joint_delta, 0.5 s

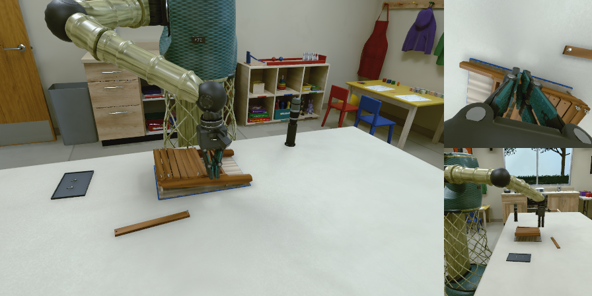R joints 87 21 70 90 88 68 -122, 752 38 85, -1 2 -100, 21 -98 -3, 6. Torso joints 742. Base. Camera 1463 4 517, -89 8 -45, 8 100 2

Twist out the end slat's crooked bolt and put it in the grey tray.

R500500500500500500500494 B500500500
